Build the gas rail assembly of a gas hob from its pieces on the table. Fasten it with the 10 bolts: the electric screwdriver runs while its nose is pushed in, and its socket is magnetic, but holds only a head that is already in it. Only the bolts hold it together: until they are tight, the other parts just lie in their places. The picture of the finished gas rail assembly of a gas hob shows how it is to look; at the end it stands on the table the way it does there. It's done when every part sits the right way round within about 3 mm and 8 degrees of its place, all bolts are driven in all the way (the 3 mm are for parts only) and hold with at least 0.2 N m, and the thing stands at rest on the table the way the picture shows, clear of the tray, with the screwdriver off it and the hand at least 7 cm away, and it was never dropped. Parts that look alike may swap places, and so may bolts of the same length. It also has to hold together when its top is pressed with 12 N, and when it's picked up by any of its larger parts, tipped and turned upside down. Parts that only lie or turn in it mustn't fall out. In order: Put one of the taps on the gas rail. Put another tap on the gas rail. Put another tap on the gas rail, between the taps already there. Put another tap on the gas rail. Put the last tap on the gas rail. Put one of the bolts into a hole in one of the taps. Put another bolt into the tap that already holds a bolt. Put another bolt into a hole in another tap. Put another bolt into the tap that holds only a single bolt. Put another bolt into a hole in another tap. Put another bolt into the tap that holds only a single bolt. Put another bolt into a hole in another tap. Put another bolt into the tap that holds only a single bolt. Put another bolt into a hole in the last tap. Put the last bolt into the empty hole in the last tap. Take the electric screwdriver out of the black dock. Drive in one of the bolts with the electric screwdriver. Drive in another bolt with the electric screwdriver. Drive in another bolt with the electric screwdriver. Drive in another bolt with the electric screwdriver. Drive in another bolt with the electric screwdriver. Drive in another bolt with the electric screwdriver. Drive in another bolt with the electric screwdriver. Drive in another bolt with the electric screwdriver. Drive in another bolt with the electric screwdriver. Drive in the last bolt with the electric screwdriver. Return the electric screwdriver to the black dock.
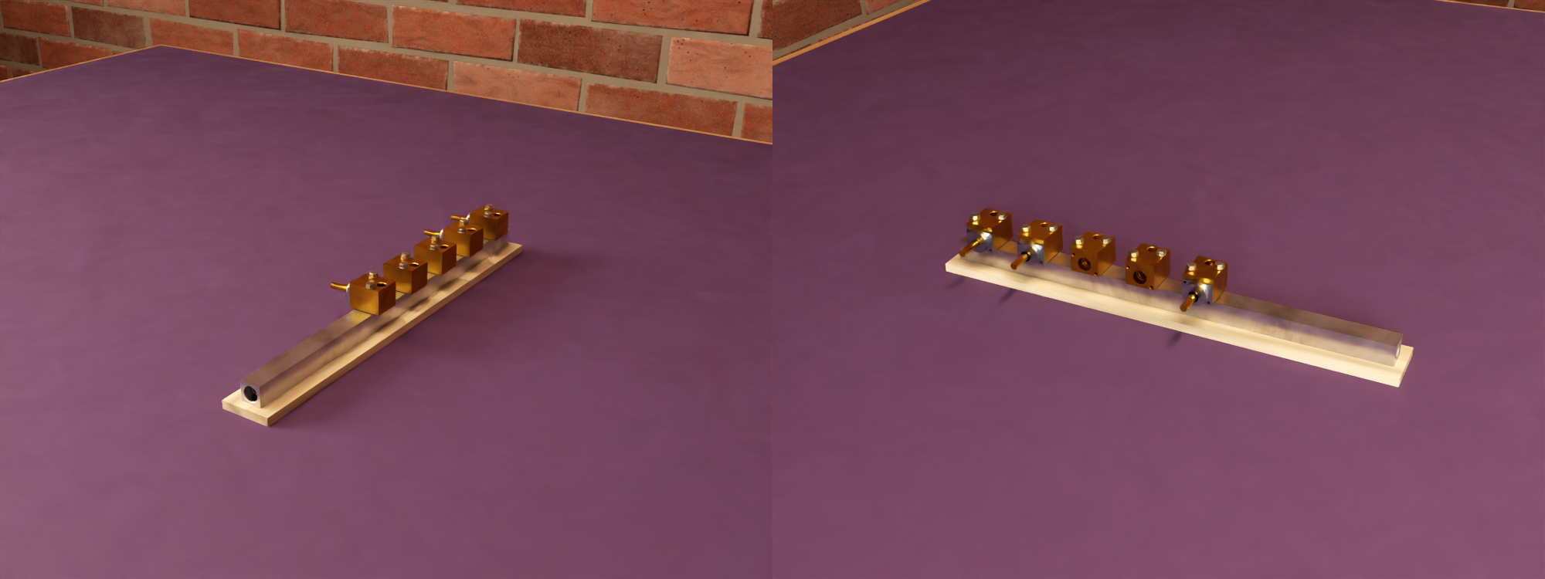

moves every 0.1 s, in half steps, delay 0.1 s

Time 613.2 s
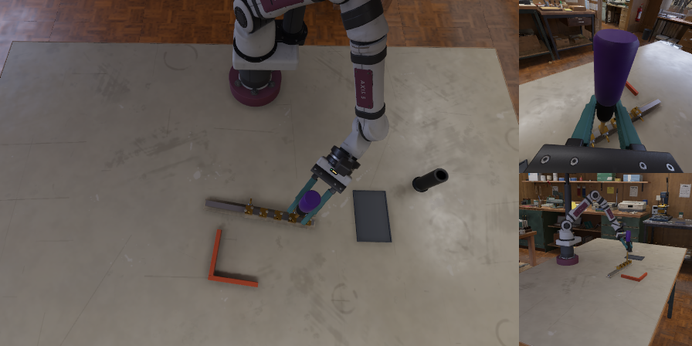C572 R521654276444550434424500565029

hold
R500500500
R500496500
R500496500
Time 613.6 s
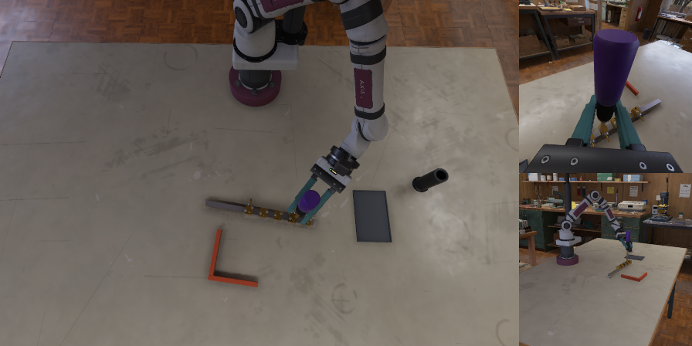C572 R521654276444550434424501565029

hold
hold
hold
hold
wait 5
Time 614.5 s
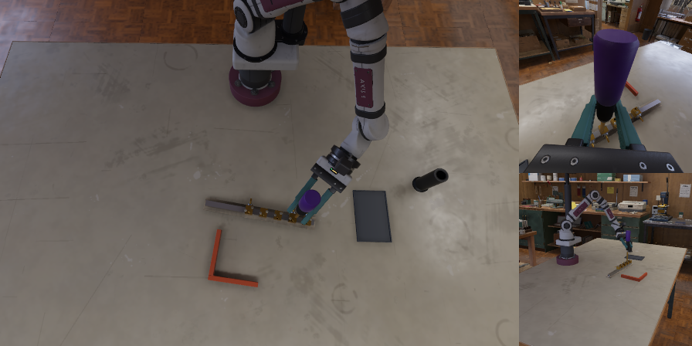C572 R521654276444550434424501565029

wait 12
R499502498
R499506498
R499508498
R499508498
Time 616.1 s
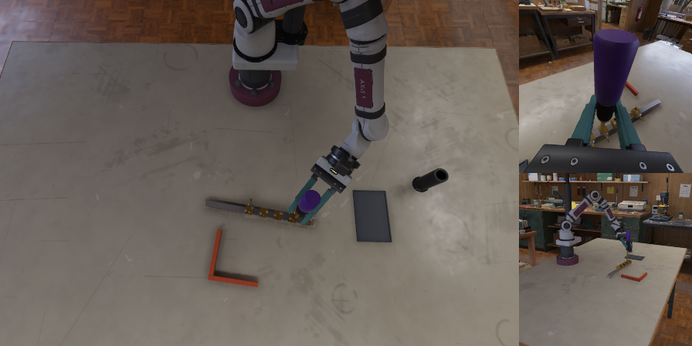C572 R521654276444550434424501565029

hold
hold
hold
hold
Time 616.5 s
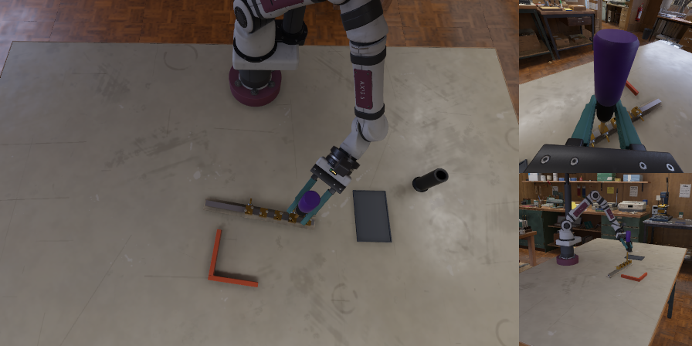C572 R521655276444551434424501565029

R499506498
hold
hold
R500504500
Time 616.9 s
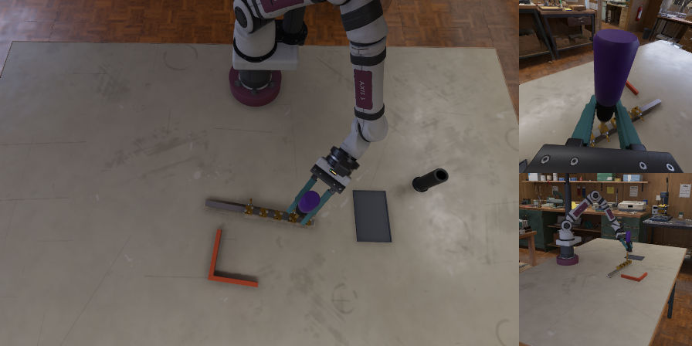C572 R521655276444551434424501565029

hold
hold
hold
R499506498
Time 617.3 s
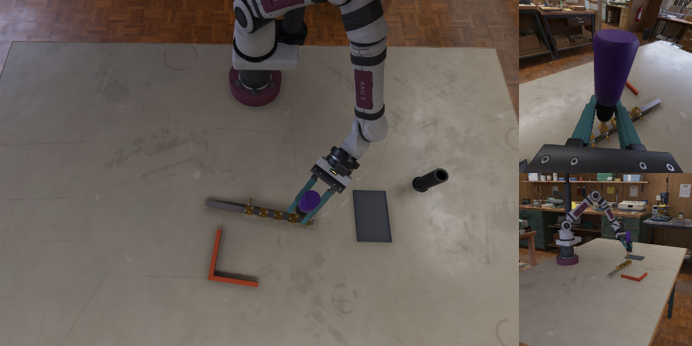C572 R521655276444550434424501565029

hold
hold
hold
hold
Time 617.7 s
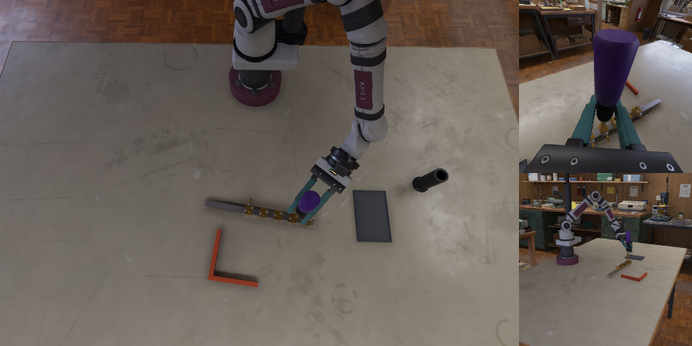C572 R521655276444550434424501565029

hold
hold
hold
hold
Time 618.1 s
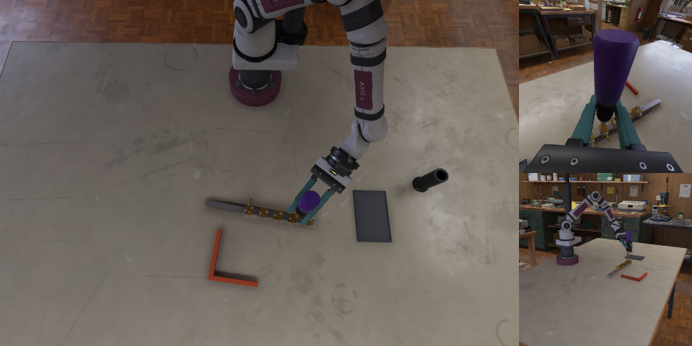C572 R521655276444550434424501565029

hold
R500506500
hold
hold
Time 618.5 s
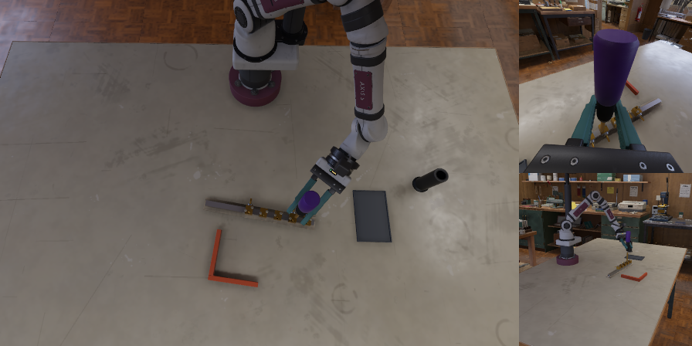C572 R521655276444550434424501565029

hold
hold
hold
R499506498
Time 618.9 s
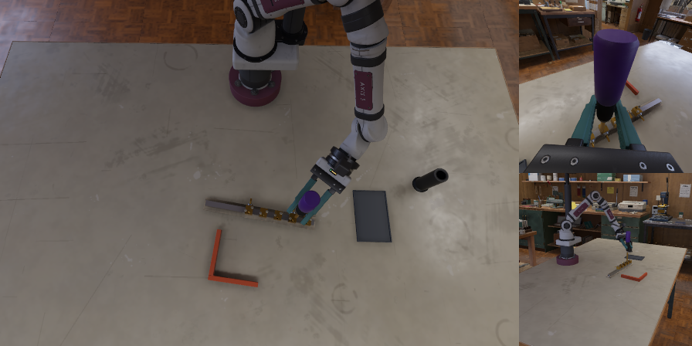C572 R521655276444550434424501565029

hold
hold
hold
hold
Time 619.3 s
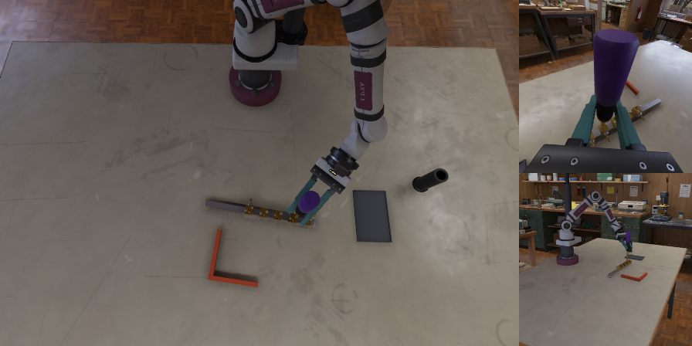C572 R521656276444550434424501565029

hold
hold
R500506500
hold
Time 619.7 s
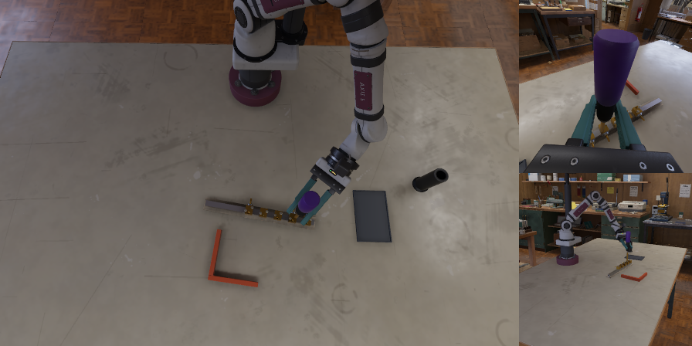C572 R521656276444550434424501565029

hold
hold
hold
hold
